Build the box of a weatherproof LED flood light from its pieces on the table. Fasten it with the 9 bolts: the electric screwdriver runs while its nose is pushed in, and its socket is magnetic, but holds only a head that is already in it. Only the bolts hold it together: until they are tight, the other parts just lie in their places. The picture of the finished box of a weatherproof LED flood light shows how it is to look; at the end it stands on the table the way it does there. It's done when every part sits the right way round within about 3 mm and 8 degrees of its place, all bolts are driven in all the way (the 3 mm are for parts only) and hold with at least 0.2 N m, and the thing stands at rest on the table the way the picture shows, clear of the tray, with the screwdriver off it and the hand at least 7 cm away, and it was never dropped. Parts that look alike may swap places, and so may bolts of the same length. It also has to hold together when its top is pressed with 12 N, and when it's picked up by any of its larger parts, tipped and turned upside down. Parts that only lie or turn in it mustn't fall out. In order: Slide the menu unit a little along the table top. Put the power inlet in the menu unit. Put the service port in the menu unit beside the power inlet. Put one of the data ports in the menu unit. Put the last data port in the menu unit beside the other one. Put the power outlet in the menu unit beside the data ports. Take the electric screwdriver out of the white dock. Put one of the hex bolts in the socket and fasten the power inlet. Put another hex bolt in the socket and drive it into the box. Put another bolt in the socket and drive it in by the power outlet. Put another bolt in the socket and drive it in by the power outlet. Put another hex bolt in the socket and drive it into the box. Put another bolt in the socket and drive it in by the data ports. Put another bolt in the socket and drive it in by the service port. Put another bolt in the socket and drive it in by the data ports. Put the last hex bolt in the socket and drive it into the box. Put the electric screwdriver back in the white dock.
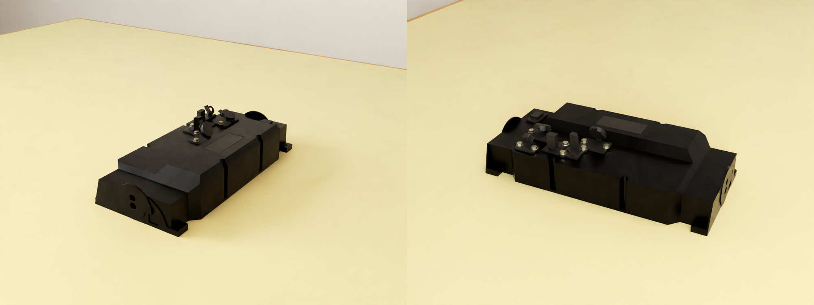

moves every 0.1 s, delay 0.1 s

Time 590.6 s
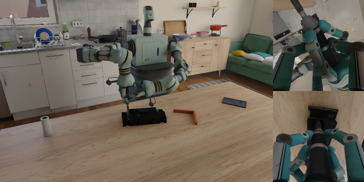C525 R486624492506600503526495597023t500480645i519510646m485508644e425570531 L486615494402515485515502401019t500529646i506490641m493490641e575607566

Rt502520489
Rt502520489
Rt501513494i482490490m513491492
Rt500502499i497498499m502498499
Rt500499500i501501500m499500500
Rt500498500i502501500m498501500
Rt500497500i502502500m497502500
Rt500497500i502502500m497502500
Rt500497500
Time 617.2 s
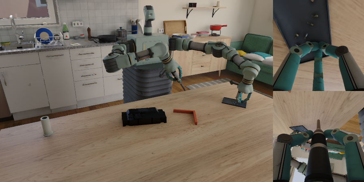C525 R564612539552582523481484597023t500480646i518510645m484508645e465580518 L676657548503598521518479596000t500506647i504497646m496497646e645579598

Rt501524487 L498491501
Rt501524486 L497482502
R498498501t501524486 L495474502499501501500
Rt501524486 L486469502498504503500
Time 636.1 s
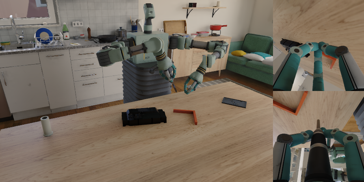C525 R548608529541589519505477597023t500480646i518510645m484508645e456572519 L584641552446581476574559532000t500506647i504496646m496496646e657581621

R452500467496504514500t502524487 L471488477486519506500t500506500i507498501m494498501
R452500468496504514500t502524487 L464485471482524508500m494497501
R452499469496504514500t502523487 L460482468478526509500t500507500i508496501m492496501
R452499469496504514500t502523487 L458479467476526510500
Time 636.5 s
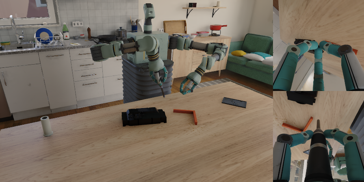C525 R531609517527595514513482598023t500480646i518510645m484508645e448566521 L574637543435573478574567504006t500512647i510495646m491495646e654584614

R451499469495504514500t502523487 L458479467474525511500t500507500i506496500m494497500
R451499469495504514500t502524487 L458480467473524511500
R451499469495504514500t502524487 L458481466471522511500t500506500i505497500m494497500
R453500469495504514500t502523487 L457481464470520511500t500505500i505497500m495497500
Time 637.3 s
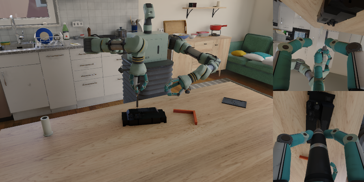C525 R499611495497600503525498597023t500480646i518510645m484508645e438557526 L543623519410539481539557428033t500525647i521488646m479488646e634602592

R492511496t502523487 L457481466466512511500t500506500i505497500m494497500
R497508500t502523487 L458481466466510512500t500505500i504497500
R500504501t502524487 L458482468467508512500t500506500i505497500m494497500
Rt502524487 L462483472470506511500
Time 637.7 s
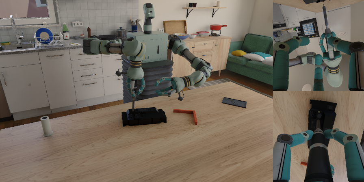C525 R495615493494600501526500597023t500480646i518510645m484508645e437558527 L528617506403519484521528406046t500531647i527484646m473485646e617610582

Rt502524487 L470486480476503508500
Rt502523487 L480490487483501505500m499499500
Rt502523487 L490494495491500503500
Rt502524487
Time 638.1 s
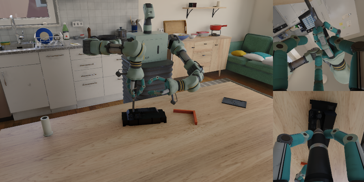C525 R495616493494600501526500597023t500480646i518510645m484508645e437558526 L518612499401506485515503401053t500535647i530483646m470483646e601613575

Rt502524487
Rt502524487
Rt502523487
Rt502523487
Rt502524487
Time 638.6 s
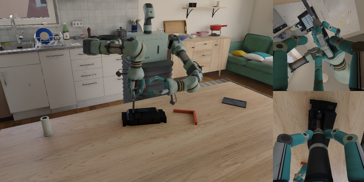C525 R496616493494600501526500597023t500480646i518510645m484508645e437558526 L517612499401504485515502401054t500535647i530483646m470482646e599613575

Rt502524487
Rt502524487
Rt502523487
Rt502523487
Rt502524487
Rt502524487
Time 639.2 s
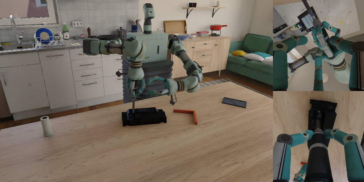C525 R496616493494600501526500597023t500480646i518510645m484508645e437558526 L517612499401505485515502401054t500535647i530483646m470482646e600613575

Rt502524487
Rt502523487
Rt502523487
Rt502524487
Rt502524487m515490491
Rt502524487
Rt502524487
Rt502524487
Rt502524487
Rt502524487
Rt502524487
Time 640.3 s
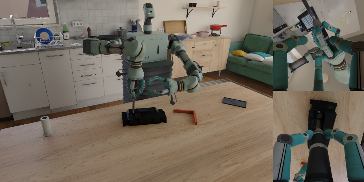C525 R496616493494600501526500597023t500480646i518510645m484508645e437558526 L517612499401505485515502401054t500535647i530483646m470482646e600613575

Rt502524487
Rt502524487i473478477
Rt502524487
Rt502524487
Rt502523487
Rt502523487
Rt502524487
Rt502524487
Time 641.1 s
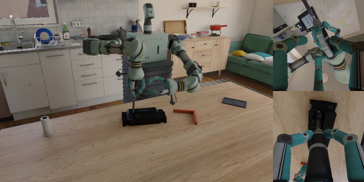C525 R496616493494600501526500597023t500480646i518510645m484508645e437558526 L517612499401505485515502401054t500535647i530483646m470482646e600613575

Rt502524487
Rt502523487
Rt502523487
Rt502524487
Rt502524487
Rt502524487
Rt502523487
Rt502523487
Rt502524487m515489491
Rt502524487
Rt502524487
Rt502523487
Rt502523487
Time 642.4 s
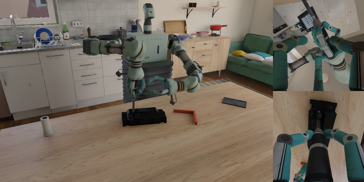C525 R496616493494600501526500597023t500480646i518510645m484508645e437558526 L517612499401505485515502401054t500535647i530483646m470482646e600613575

Rt502523487
Rt502524487
Rt502524487
Rt502523487
Rt502523487
R501500502t502523487
R502502502t502524487
R502504502t502524487
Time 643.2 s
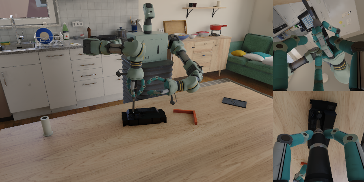C525 R496616493494600501526500597023t500480646i518510645m484508645e437558526 L517612499401505485515502401054t500535647i530483646m470482646e600613575

R502505501t502523487
R501505501t502523487
R501505501t502523487i473479478
R500504501t502524487
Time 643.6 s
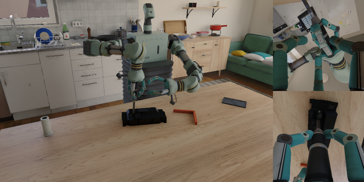C525 R496618493494600501526500597023t500480646i518510645m484508645e437560526 L517612499401505485515502401054t500535647i530483646m470482646e600613575

R499503502t502524487
R498502502t502524487
R498501502t502524487
Rt502524487
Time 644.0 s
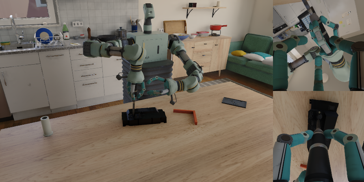C525 R496620493494600501526500597023t500480646i518510645m484508645e437561526 L517612499401505485515502401054t500535647i530483646m470482646e600613575

Rt502523487
Rt502523487
Rt502524487
Rt502524487
Rt502524487
Rt502524487
Rt502524487
R501500502t502524487
R502502502t502523487m516489490
R501502502t502523487
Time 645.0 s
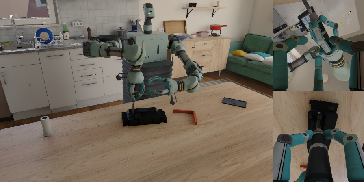C525 R495621493494600501526500597023t500480646i518510645m484508645e436561526 L517612499401505485515502401054t500535647i530483646m470482646e600613575

R500501502t502524487
R500500501t502524487
Rt502524487
R500499501t502523487
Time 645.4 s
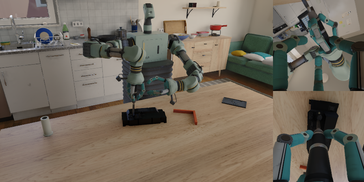C525 R495622493494600501526500597023t500480646i518510645m484508645e436562526 L517612499401505485515502401054t500535647i530483646m470482646e600613575

R500500502t502524487
Rt502524487
R501501501t502524487
R500498501t502523487
Rt502523487
Rt502524486
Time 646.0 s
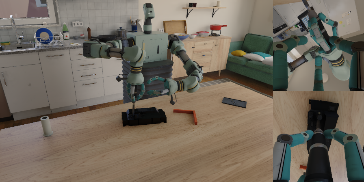C525 R495622493494600501526500597023t500480646i518510645m484508645e436562526 L517612499401505485515502401054t500535647i530483646m470482646e599613575

Rt502524486
Rt502524487
Rt502523487
Rt502523487
Rt502523487
Rt502523487
Rt502523487
Rt502523487
Rt502523487
Rt502523487
Rt502523487
R501498502t502523487 L499498502
Rt502523487 L496499501
Rt502523487 L491499500
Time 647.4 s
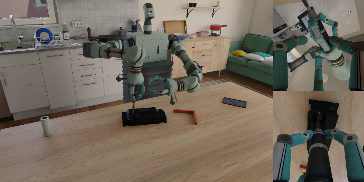C525 R495622493495600501526500597023t500480645i518510645m484508645e436562526 L517612499401505485515502401054t500535647i530483646m470482646e600613575

Rt502523487 L484500498
Rt502523487 L477500498
Rt502523487 L470500497
Rt502523487 L468500498
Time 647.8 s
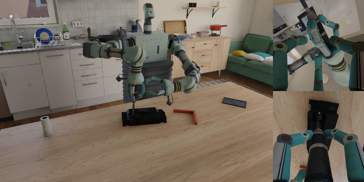C525 R495622493494600501526500597023t500480645i518510645m484508645e436562526 L511613498401505485515502401054t500535647i530483646m470482646e596613573

Rt502523487 L468500498
Rt502523487 L473500498
Rt502523487 L478500498
Rt502523487 L484499499
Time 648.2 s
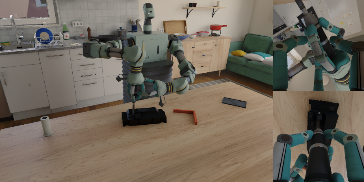C525 R495622493494600501526500597023t500480645i518510645m484508645e436562526 L501613496401505485515502401054t500535647i530483646m470482646e587612571

Rt502523487 L488498500
Rt502523487 L493498501
Rt502523487
Rt502523487
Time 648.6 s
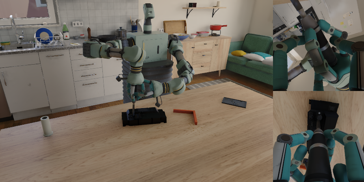C525 R495622493494600501526500597023t500480645i518510645m484508645e436562526 L497614495401505485515502401054t500535647i530483646m470482646e583612570

Rt502523487 Lt500498500i498501500m502501500
Rt502523487 Lt500496499i495503499m505503499
Rt502523487 L500498502t500487496i484509494m516509494
Rt502523487 Lt500478492i474515488m526515488
Rt502523487 Lt500480492i476514488m524514488
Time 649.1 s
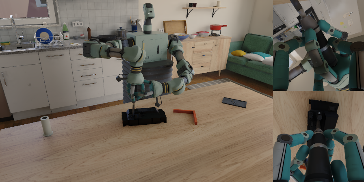C525 R495622493494600501526500597023t500480645i518510645m484508645e436562526 L496614495401505485515502401037t500529645i521487644m478487644e583612570

Rt502523487 Lt500478491i482513490m519514489
Rt502523487 Lt500477490i489513493m510513494
Rt502523487 L500498502t500473488i489515492m509515493
Rt502523487 L499498502i491516493m508516494
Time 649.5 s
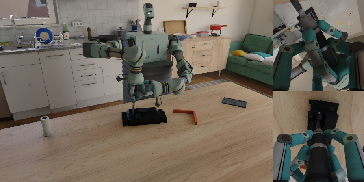C525 R495622493494600501526500597023t500480645i518510645m484508645e436562526 L496614495401505485515502401023t500528645i510488641m490488641e582611570

Rt502523487 Li491517492m508517493
Rt502523487 Lt500475489i492518492
Rt502523488 Lm507518492
R501498501500500501500t502523488 Li493519492m506518493
Rt502523488
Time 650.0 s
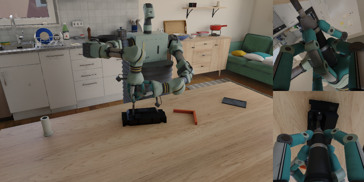C525 R495622493495600501526500597023t500480645i519509645m484508645e436562526 L496614495401505485515502401023t500528645i510489642m490489642e582611570

Rt502523487 Li494519492m505518493
Rt502524487 Lt500474488i495519492
R501498502t502524487 Li496519492m504518494
Rt502523487 Lm503518494
Rt502523487 Li497520493
R501499502t502523487 L499499503m502518495
R501501503t502523487 L499500503i498520493m501518494
R501502502t502523487 L499501503t500473487i499520493m501519495
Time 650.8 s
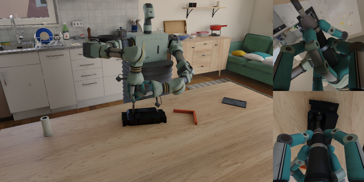C525 R495622493495600502526500597023t500480646i519509645m484508645e436562526 L496614495401505485515502401023t500529646i510489642m490489642e582611570

R501502502t502523488 L499502502m500519495
R501503501t502523488 Li500520494m499519495
Rt502523488i473480479 L499501502
Rt502523487 L499501502
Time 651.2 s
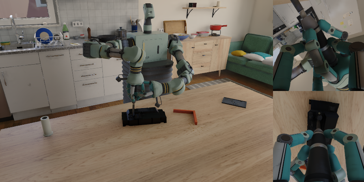C525 R495623493495600501526500597023t500480646i519509645m484508645e436562526 L496614495401504485515502401023t500529646i510490642m490490642e582612570

Rt502524487
Rt502523487
R501501502t502523487
Rt502523487 L499501502
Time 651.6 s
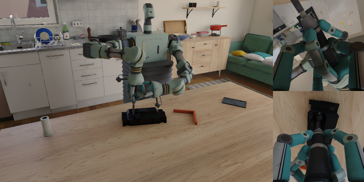C525 R495623493494600501526500597023t500480646i519510645m484508645e436562526 L496614495401504485515502401023t500529646i510490642m489490642e582612570

Rt502523487
Rt502523487
Rt502523487
Rt502523487m516488490 Lt500472486
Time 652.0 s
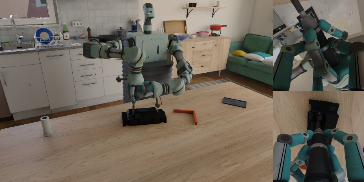C525 R495623493494600501526500597023t500480645i519510645m484508645e436562526 L496615495401504485515502401023t500529646i510490642m489490642e582612570

R501501502t502523487
Rt502523488
Rt502523487 Li501520494
R501501502t502523487 L499501502
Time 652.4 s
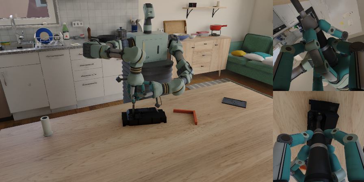C525 R495623493494600501526500597023t500480646i519509645m484508645e436563526 L496615495401504485515502401023t500529646i510490642m489490642e582612570

Rt502523487
Rt502523488
R500501502t502523488
Rt502523488 Lm499519496
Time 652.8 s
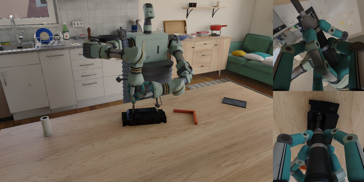C525 R495623493494600501526500597023t500480646i519509645m484508645e436563526 L496615495401504485515502401023t500529646i510490642m489490642e582612570

Rt502523488
R501501501t502523488 Li501520495
Rt502523488 L499501501
Rt502523487
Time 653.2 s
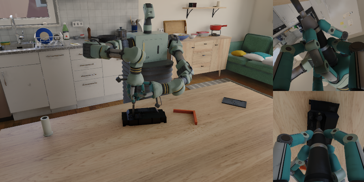C525 R495623493495600501526500597023t500480646i519509645m484508645e436563526 L496615495401504485515502401023t500529646i510490642m489490642e582612570

R501501502t502524487i473481480
Rt502524487 Lt500471485
Rt502523487i473481479
Rt502523487
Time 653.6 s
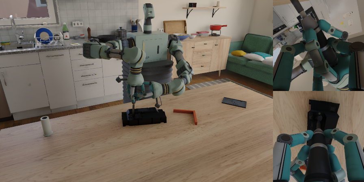C525 R495624493495600501526500597023t500480646i519510645m484508645e436563526 L496615495401504485515502401023t500529646i510490642m489490642e582612570

R502501502t502523487
Rt502523487
Rt502523487
Rt502523487i473481480 L498500502
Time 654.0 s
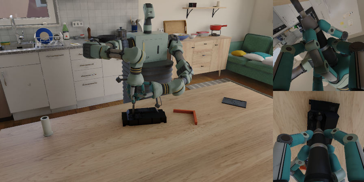C525 R495624493495600501526500597023t500480645i519509645m485508645e436563526 L497615495401504485515502401023t500529646i510490643m489490642e582612570

Rt502523488
Rt502523488
Rt502523487
R501501502t502523488i473483481m515486490 Lm500519494
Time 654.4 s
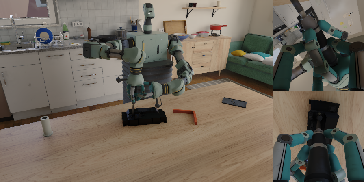C525 R495624493494600501526500597023t500480646i519509645m485509645e436563526 L496615495401504485515502401023t500528645i510489643m489490643e582612570

Rt502523488m513485490 Lm501520493
Rt502523488 L499500502
Rt502523488i471483480 Lm501519494
Rt502523487i471483479 L499500502
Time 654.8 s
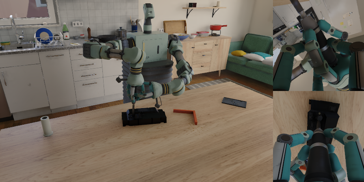C525 R495624493494600501526500597023t500480646i520509645m486509645e436563526 L496615495401504485515502401023t500528645i510489643m488490643e582612570

Rt502523488
Rt502523488i471483480
Rt502523488i471484480
Rt502523488
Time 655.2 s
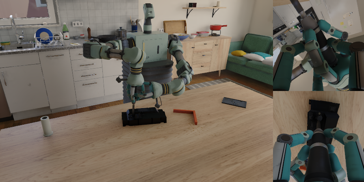C525 R495624493494600501526500597023t500480646i520509645m486509645e437563526 L496615495401504485515502401023t500528645i510489643m488489643e582612570

Rt502523488m513485490
Rt502523488
Rt502523487
Rt502523487i470484479
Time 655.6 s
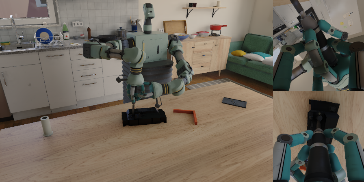C525 R495624493494600501526500597023t500480646i520509645m485509645e437563526 L496615495401504485515502401023t500528645i510489643m488489643e582612570

Rt502523487
Rt502523487
Rt502523487
Rt502523487
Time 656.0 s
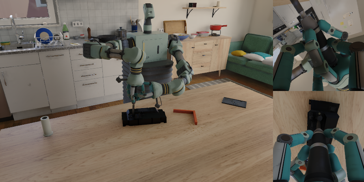C525 R495624493494600501526500597023t500480645i520509645m485509645e437563526 L496615495401504485515502401023t500528645i510489643m488489643e582612570

Rt502523487m513484489
Rt502523487
Rt501513494i482490491m508492495
Rt500501500i498499500m501499500
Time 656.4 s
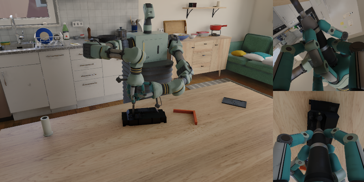C525 R495624493494600501526500597023t500480645i519509645m485508645e437563526 L496615495401504485515502401023t500528645i510489643m488489643e582612570

Rt500499500i501501500m499501500
Rt500498500i502501500m498501500
Rt500497499i502502499m497501499
Rt500495500i503503500m493503501
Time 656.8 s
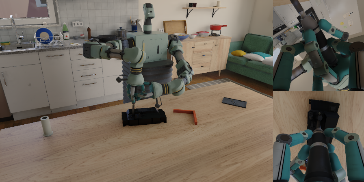C525 R496624493494600501526500597028t500477646i522510646m484510645e437563526 L496615495401504485515502401023t500528645i510489643m488489643e582612570

Rt500494500i504504500m493504501
Rt500496501i502503501m494504502
Rm496502501
hold
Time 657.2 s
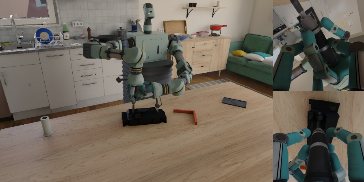C525 R496624493495600501526500597039t500472646i525513646m478513646e436563526 L496615495401504485515502401023t500528645i510489643m488489643e582612570

R500502501m498501500
R499502501500500500500
R498502501
hold
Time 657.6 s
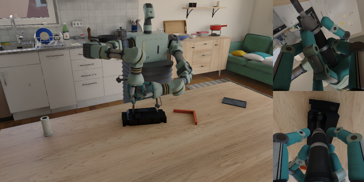C525 R496624493495600501526500597042t500471647i525514647m475514647e436563526 L496615495401504485515502401023t500528645i510489643m488490643e582612570

hold
Rt500503500i497499500m503499500
Rt500511500i490495500m510494500
Rt500505499i493496498m507496498
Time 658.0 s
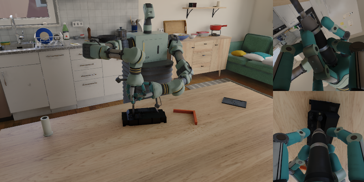C525 R495624493495600501526500597041t500472647i525514647m475514646e436563526 L496615495401505485515502401023t500528645i510489643m488490643e581612570

Rt500514495i482490492m517490492
Rt500520489i473485483m525486484
Rt500523488i471483480m525486483
Rm523487485
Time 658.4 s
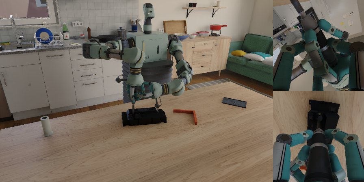C525 R495624493495600501526500597024t500479646i519511646m485509644e436563526 L496615495401505485515502401023t500528645i510489643m488490643e581612570

hold
R500500502
R500497502 L500497502
R500494502i472483481 L500493502
